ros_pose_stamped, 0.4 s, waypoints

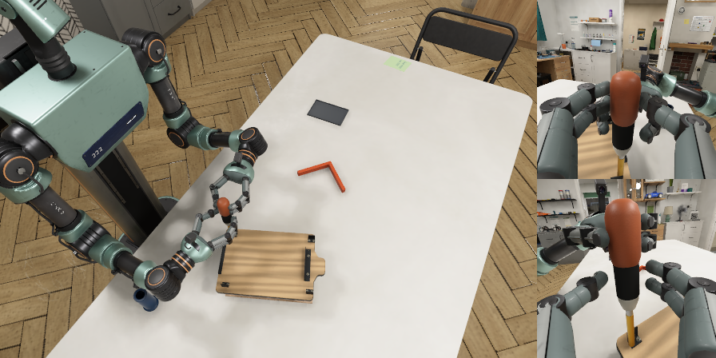R 488 -20 209, 12 99 -1, 99 -12 0, 43, tips 0 -30 145, 12 30 147, -12 30 147. L 486 -6 255, 21 -98 2, -98 -21 1, 27, tips 0 21 145, 12 -24 146, -12 -24 146. Base. Camera 869 -334 1088, -32 46 -83, 86 51 -5
right_pose: {position: {x: 0.4880, y: -0.0197, z: 0.2092}, orientation: {x: -0.533, y: -0.468, z: -0.527, w: 0.467}}
right_gripper: {position: 0.0430}
right_thumb: {thumb_x: 0.0000, thumb_y: -0.0303, thumb_z: 0.1450}
right_index: {index_x: 0.0115, index_y: 0.0297, index_z: 0.1468}
right_middle: {middle_x: -0.0115, middle_y: 0.0298, middle_z: 0.1467}
left_pose: {position: {x: 0.4864, y: -0.0057, z: 0.2551}, orientation: {x: 0.546, y: -0.437, z: 0.554, w: 0.452}}
left_gripper: {position: 0.0273}
left_thumb: {thumb_x: 0.0000, thumb_y: 0.0207, thumb_z: 0.1447}
left_index: {index_x: 0.0115, index_y: -0.0236, index_z: 0.1465}
left_middle: {middle_x: -0.0115, middle_y: -0.0238, middle_z: 0.1464}
base: {forward: 0.0000, left: 0.0000, turn_left: 0.000}

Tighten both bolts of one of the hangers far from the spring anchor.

right_pose: {position: {x: 0.4873, y: -0.0196, z: 0.2137}, orientation: {x: -0.536, y: -0.466, z: -0.533, w: 0.461}}
right_gripper: {position: 0.0438}
right_thumb: {thumb_x: 0.0000, thumb_y: -0.0307, thumb_z: 0.1450}
right_index: {index_x: 0.0115, index_y: 0.0301, index_z: 0.1469}
right_middle: {middle_x: -0.0115, middle_y: 0.0303, middle_z: 0.1468}
left_pose: {position: {x: 0.4862, y: -0.0048, z: 0.2623}, orientation: {x: 0.540, y: -0.443, z: 0.551, w: 0.456}}
left_gripper: {position: 0.0127}
left_thumb: {thumb_x: 0.0000, thumb_y: -0.0111, thumb_z: 0.1275}
left_index: {index_x: 0.0115, index_y: 0.0045, index_z: 0.1353}
left_middle: {middle_x: -0.0115, middle_y: 0.0037, middle_z: 0.1355}
base: {forward: 0.0002, left: 0.0001, turn_left: 0.000}
